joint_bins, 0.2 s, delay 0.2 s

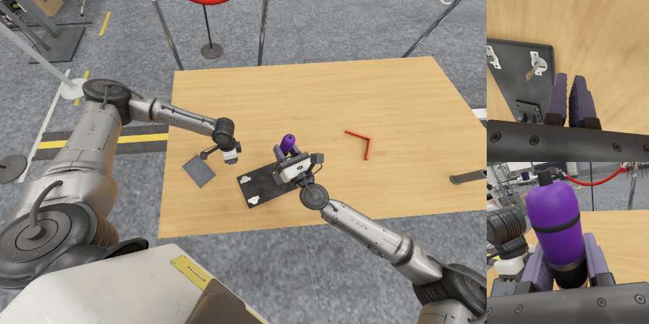R joints 65 32 -96 116 -44 -30 -73, 474 57 1047, 52 85 2, 85 -52 0, 36. L joints 68 54 -100 113 79 -63 16, 401 220 863, -12 -21 -97, 68 70 -24, 8. Torso joints 391. Base. Head 34 68. Camera 207 31 1515, 30 20 -93, 56 -83 0

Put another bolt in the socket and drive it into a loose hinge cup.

128 128 128 128 128 128 128 1 123 143 117 141 103 133 89 24 128 128 128 128 128 128
